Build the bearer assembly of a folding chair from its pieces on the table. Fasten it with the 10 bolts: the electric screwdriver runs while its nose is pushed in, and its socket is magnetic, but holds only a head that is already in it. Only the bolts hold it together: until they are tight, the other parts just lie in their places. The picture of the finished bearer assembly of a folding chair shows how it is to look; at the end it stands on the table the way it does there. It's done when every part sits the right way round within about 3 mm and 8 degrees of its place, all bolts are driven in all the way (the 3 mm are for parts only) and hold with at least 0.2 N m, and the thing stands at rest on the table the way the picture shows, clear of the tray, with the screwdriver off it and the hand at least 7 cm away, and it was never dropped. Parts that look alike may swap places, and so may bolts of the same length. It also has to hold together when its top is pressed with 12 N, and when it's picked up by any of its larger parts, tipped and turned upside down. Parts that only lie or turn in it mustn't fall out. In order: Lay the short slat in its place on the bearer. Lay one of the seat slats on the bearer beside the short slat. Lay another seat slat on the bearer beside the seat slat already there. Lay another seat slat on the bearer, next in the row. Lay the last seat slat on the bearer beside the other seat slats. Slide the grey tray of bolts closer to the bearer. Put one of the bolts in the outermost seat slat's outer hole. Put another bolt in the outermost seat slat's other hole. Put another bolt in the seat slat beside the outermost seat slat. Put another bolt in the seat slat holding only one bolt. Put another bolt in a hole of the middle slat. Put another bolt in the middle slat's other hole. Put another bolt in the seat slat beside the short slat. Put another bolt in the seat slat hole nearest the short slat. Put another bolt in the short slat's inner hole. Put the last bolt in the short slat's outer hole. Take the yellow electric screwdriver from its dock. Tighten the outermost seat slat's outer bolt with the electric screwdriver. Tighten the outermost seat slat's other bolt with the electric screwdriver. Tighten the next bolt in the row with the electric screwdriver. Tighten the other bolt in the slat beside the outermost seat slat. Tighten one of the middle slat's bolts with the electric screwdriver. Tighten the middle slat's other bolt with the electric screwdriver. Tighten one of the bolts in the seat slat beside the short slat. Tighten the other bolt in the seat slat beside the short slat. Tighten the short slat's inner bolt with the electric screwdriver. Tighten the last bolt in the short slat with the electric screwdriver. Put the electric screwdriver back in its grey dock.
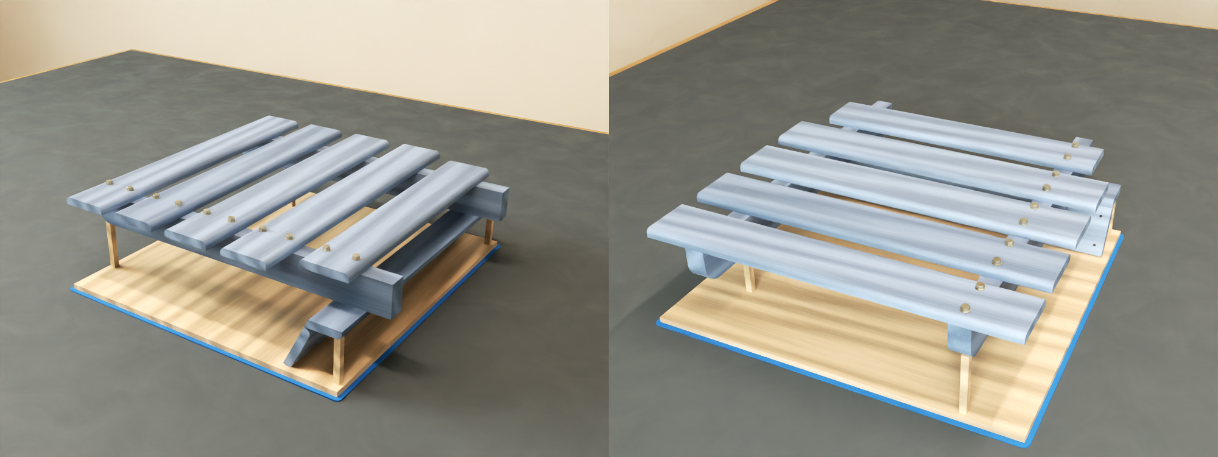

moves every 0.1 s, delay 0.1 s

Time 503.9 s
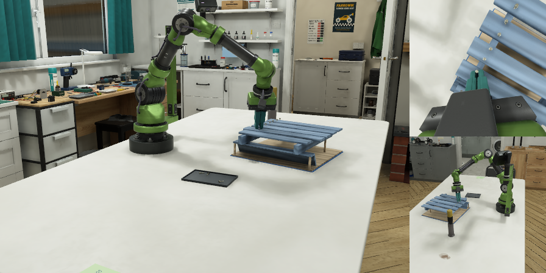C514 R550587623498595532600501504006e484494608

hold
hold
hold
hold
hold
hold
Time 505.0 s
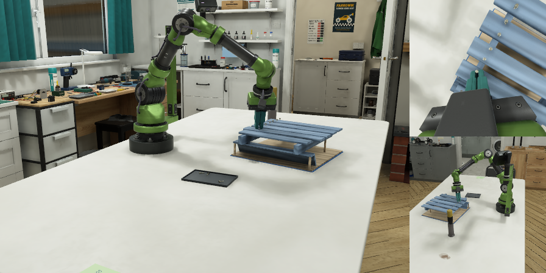C514 R550587623498595532600501504006e484494608

hold
hold
hold
hold
hold
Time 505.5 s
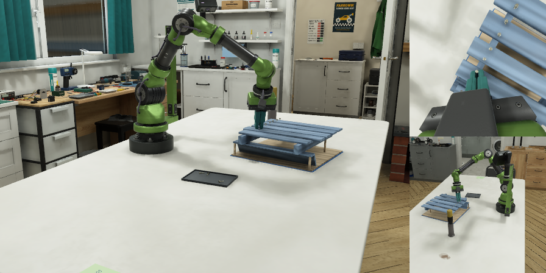C514 R550587623498595532600501504006e484494608

hold
hold
hold
hold
hold
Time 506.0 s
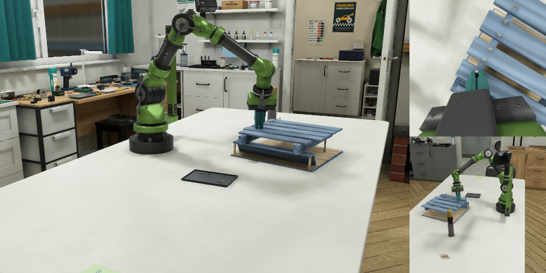C514 R550587623498595532600501504006e484494608

hold
hold
hold
hold
hold
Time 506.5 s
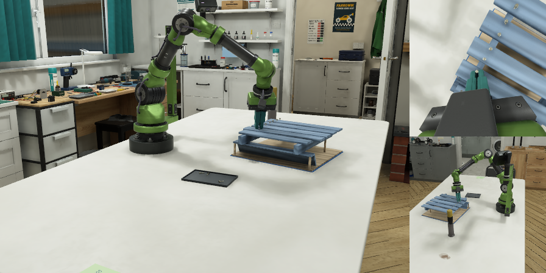C514 R550587623498595532600501504006e484494608

hold
hold
hold
hold
hold
R500502499500500500514
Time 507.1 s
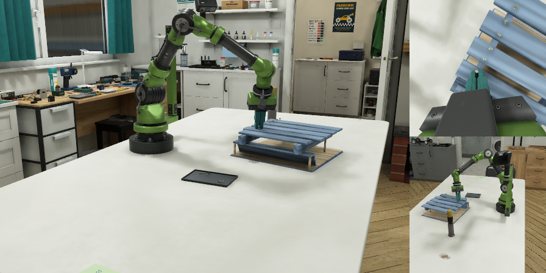C514 R550587623498595532600501504006e484494608

R500502499500500500506
hold
hold
hold
hold
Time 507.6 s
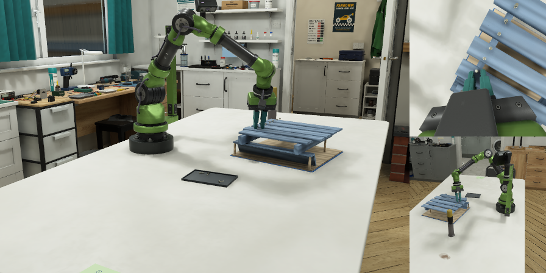C514 R550587622498595532600501504012e484494608

hold
R499500500
R499497498500501500500
R498493496500505501500
R498491492500510502500
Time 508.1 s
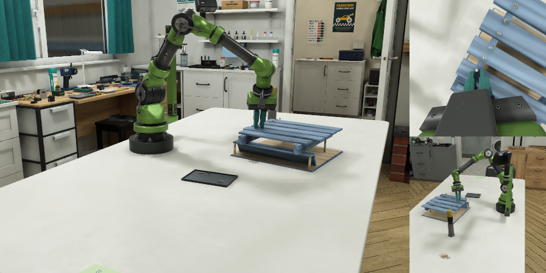C514 R549586621498595532600501501012e483493608

R497491487501516503500
R495491481501522504500
R494491477502527504500
R495491475503529505500
R495491474503529506500
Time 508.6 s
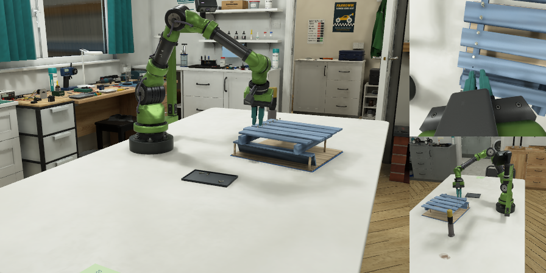C514 R547581612506594534591509460012e477490609

R495491474503529506500
R494492476504529505500
R494492477505529505500
R495493478506529506500
R495495478506529506508
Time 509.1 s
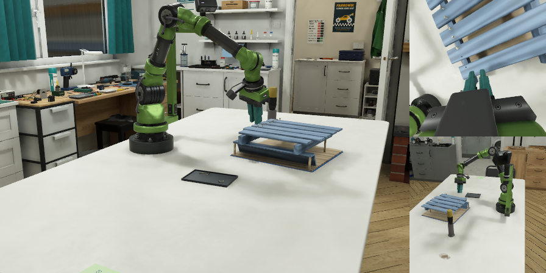C514 R544576599515592536556522420012e473488609

R493498478507528506500
R492501478507528506500
R491504478508528506500
R490506479509528506500
R489506479509528507500
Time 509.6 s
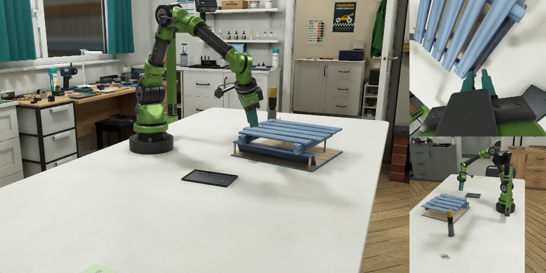C514 R539577588525589538505538408020e471489607

R489506479509527507500
R490506479510527507500
R491507480511527507500
R491506479511527506500
R491505479512526507500
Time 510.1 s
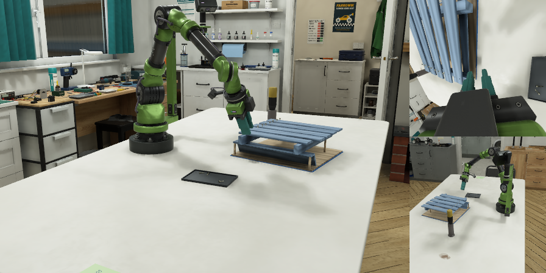C514 R534580577534585540456552427020e470491603

R492505479513526507500
R492506479513526507500
R491507479513526507500
R490508479514525507500
R489509480514525507500
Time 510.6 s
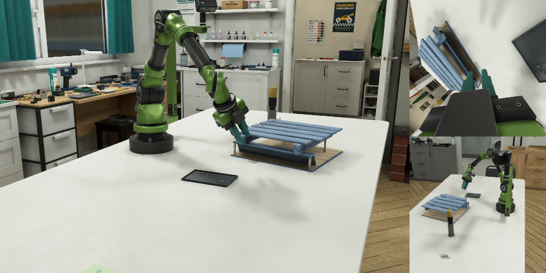C514 R529584566543580542423557472020e471495596

R488511482515525508500
R488512484516524508500
R488514484516524507500
R487515483516524507500
R487515482517523508500
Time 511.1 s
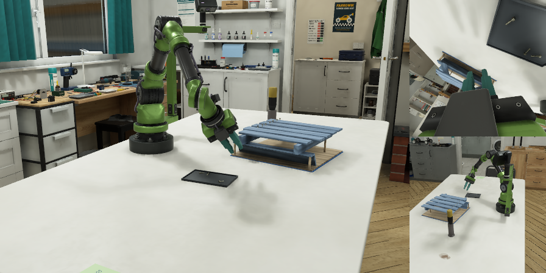C514 R523590556552574543415545525020e471500589

R488514482517523508500
R488515481518523508500
R489515480518522508500
R488515481518521507500
R488515484517519507500
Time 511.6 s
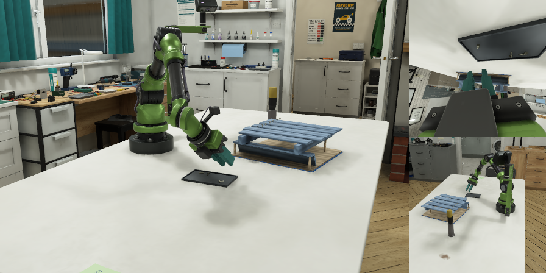C514 R516598546560567544430517570020e471510580

R490515487515516506500
R493513490510511504500
R495511492506507502500
R498507496503503501500
R499503499
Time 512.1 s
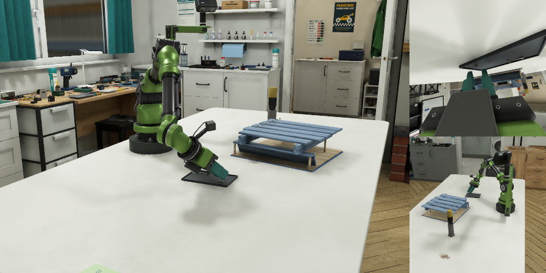C514 R513605541564563544444499583020e471517574

hold
hold
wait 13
R500500500500501500491
R500502500
R500503500
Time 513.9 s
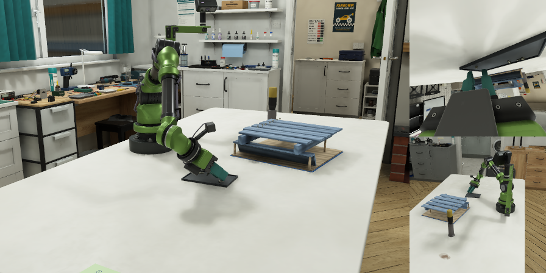C514 R513605541564563544445499583020e471517574

R500504500
R500505500
R500505500
R500503500
R500502500
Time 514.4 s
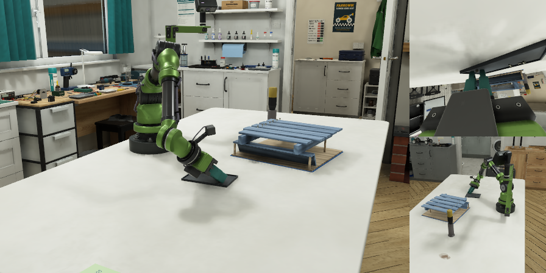C514 R513607541564563544444499583011e471519573

R500502500
hold
hold
R500502501
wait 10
R499502500500500501489
hold
hold
hold
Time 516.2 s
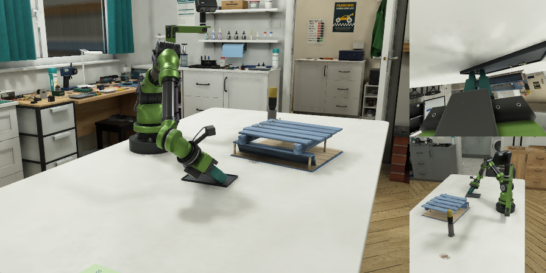C514 R513607541564563543444499583007e471519573

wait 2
R500501501
R500500502
R501496503501501502500
R505490506501502504500
R511483510502504508500
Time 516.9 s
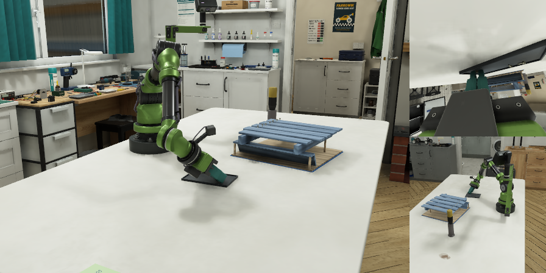C514 R513606542563565543445497584006e472516575

R517476518504506513500
R521470524505509518500
R524467529505511521500
R526466532504512522500
R526468535504513523500
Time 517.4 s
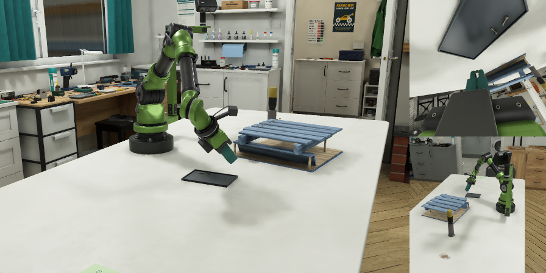C514 R524592553548578540463477590006e483501596

R525471538503514523500
R524476540502515522500
R523479542501516522500
R520481544501516522500
R518483546500516521500
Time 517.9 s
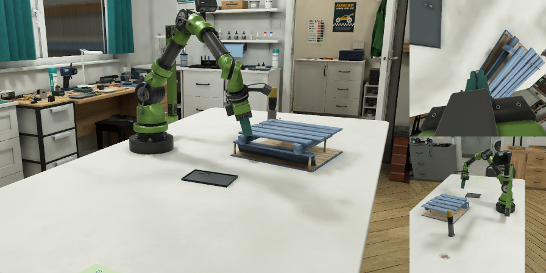C514 R537578574522592533501466594006e488492618

R517488546498516521500
R516494547497516521500
R513503549496517521500
R508510550495517520500
R506514548494516519500
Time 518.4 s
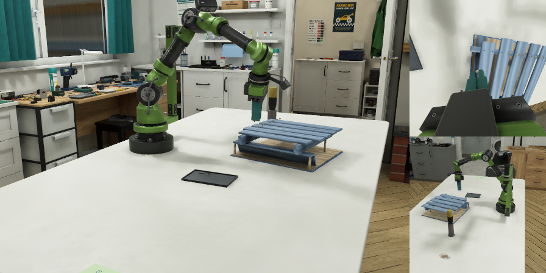C514 R545575599493597525540479589006e494493635

R505515542494515517500
R504516532495511513500
R503515522497508509500
R501512512498504505500
R501509505499502502500
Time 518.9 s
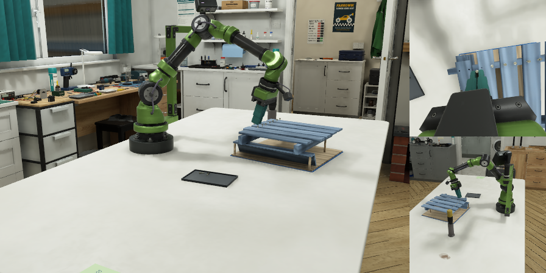C514 R547583617474595520561500579006e501499644

R500506502
R500503500
hold
hold
hold
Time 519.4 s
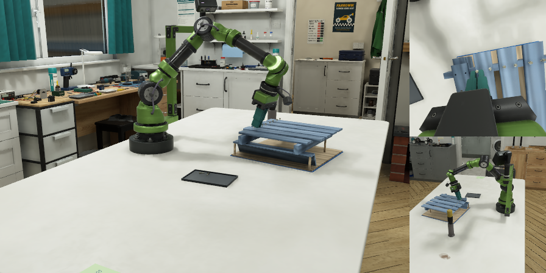C514 R547585617474594519561501579006e501500644

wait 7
R501501501
R502503501
R503504501
hold
hold
R499500501
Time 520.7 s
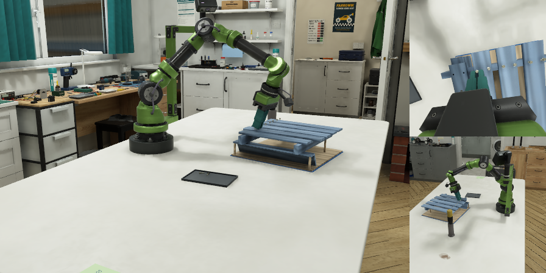C514 R548586618474594519561501579006e502501644

R499501502
R498501502
hold
R499500500
R499501499
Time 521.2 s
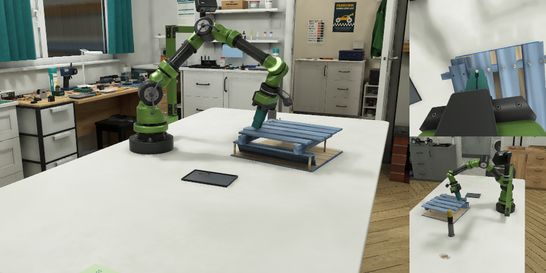C514 R547586618474595519561501579006e502500645

R500501498
R501501499
R502501500
hold
R501501501
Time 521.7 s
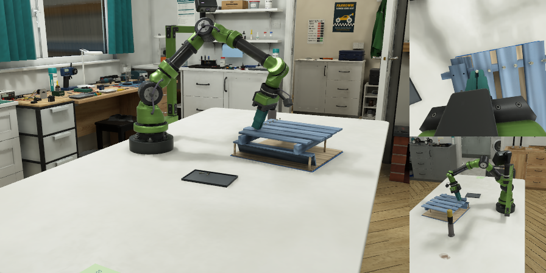C514 R547587618473594520561501579006e503501645

R500502501
hold
hold
hold
hold
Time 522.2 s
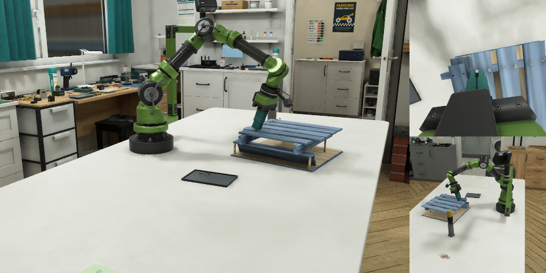C514 R547587618473594519561501579006e502501645

hold
hold
hold
hold
hold
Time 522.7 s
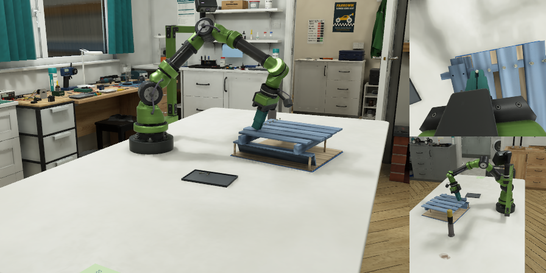C514 R547587618473594519561501579006e502501645

hold
hold
hold
hold
hold
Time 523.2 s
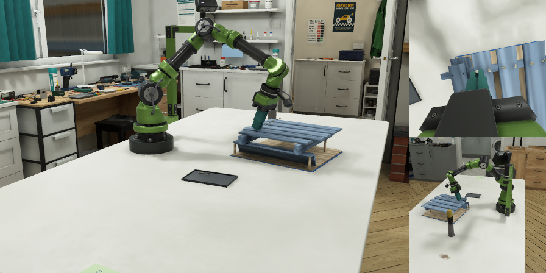C514 R547587618473594519561501579006e502501645

hold
hold
hold
hold
hold
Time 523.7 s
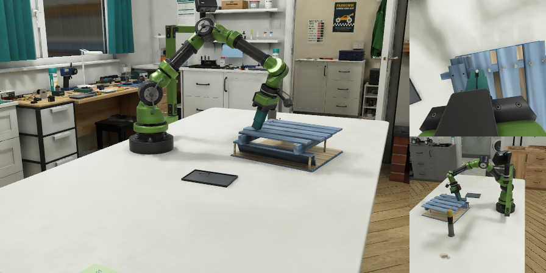C514 R547587618473594519561501579006e502501645

hold
hold
hold
hold
hold
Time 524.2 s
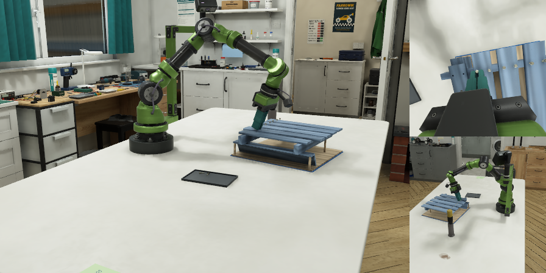C514 R547587618473594519561501579006e502501645

hold
hold
hold
hold
R500501501500500500514
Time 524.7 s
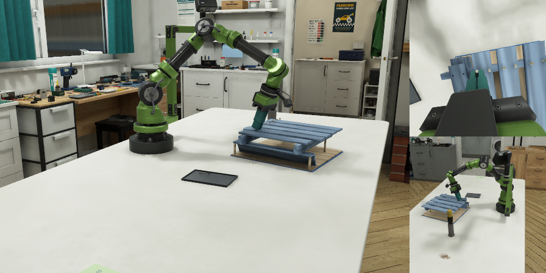C514 R547587618473594519561501579006e502501645

R500501501500500500506
hold
hold
hold
hold
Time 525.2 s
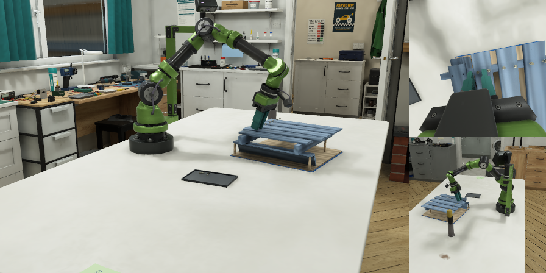C514 R547587619473594519561501579013e502501645

hold
R500499499
R500496498
R499492494501498497500
R497488488501497495500
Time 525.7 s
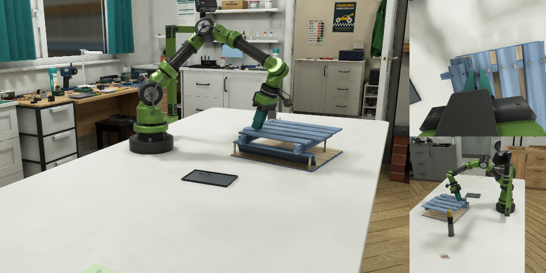C514 R547586618474595519561501579012e501500644

R494485478501494491500
R490483468502491487500
R487482460502490483500
R485483456501488482508
R482489456500487481500
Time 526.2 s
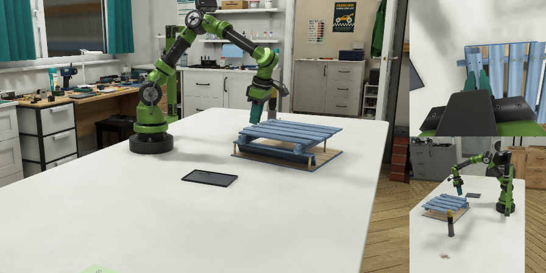C514 R542577602493598520547486587012e490490636

R478497458500487481500
R474506460499488480500
R471512461498488480500
R468515463496488481500
R467517466495487481500
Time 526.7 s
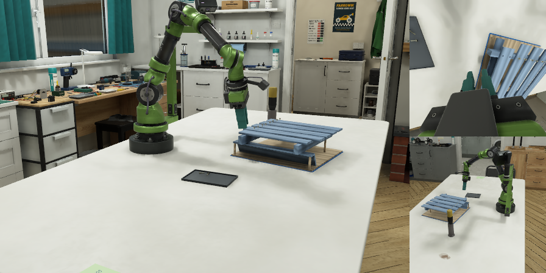C514 R529579581524595521518475595020e478486625

R467519470495487481500
R467522473494488481500
R467526478493489480500
R465529481493489481500
R466529482492490482500
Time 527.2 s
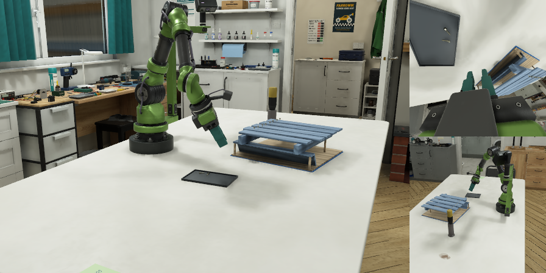C514 R511591567553582520489484598020e474489608

R470528484492491484500
R477525487494493488500
R485519491496496492500
R493512495497498496500
R498506498
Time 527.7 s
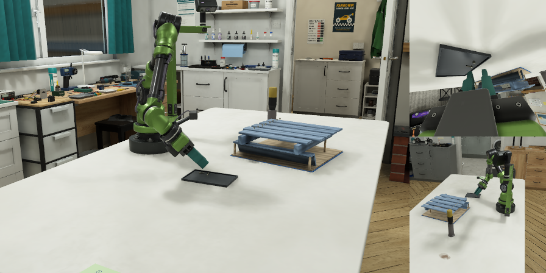C514 R499603560569570519476498597020e470499591

hold
hold
R500500500
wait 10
R500502500500500500491
R500504500
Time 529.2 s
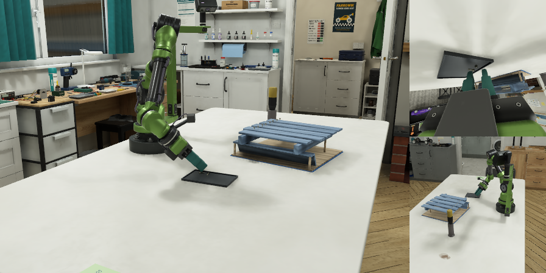C514 R499604560569570518475499597020e471499590

R500506500
R500506500
R501505500
R501503499
R501503499
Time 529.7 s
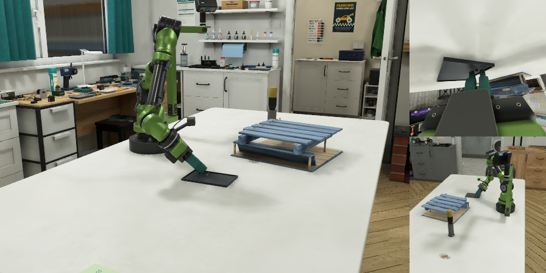C514 R499607560569570518475499597011e471501588

R500503500
hold
hold
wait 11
R500503500500500500489
hold
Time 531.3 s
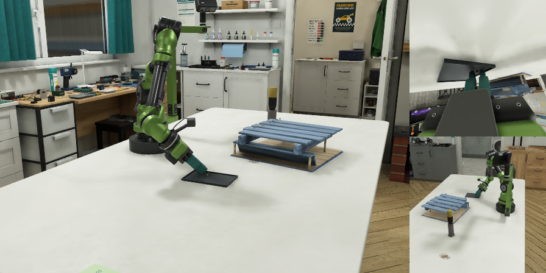C514 R499607560569570518475499597011e471501588

hold
hold
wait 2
R500502501
R500500501501500502500
R502495502501500504500
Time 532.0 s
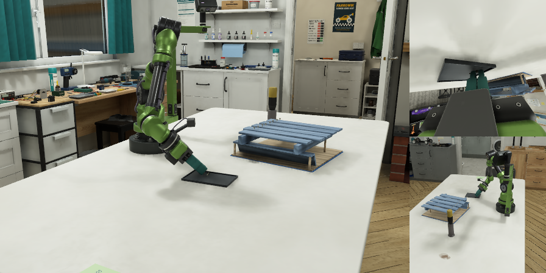C514 R499607560569570518475499597006e471501588

R506487505502500508500
R511480509505500514500
R519473513507500522500
R526468517508501527500
R529464521508502531500
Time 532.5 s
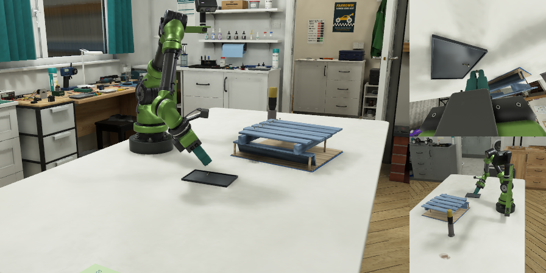C514 R505598564548584525477485596006e478492606

R530464523507503532500
R531468524505504531500
R531473527503504528500
R532479531501505525500
R531484535498506522500
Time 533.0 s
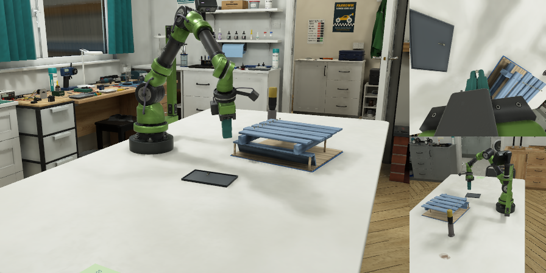C514 R522581577499595531497469595006e490492622

R530487538495506519500
R527491539493505516500
R523499542491505514500
R520507542489506511500
R517513540489505508500e511509533
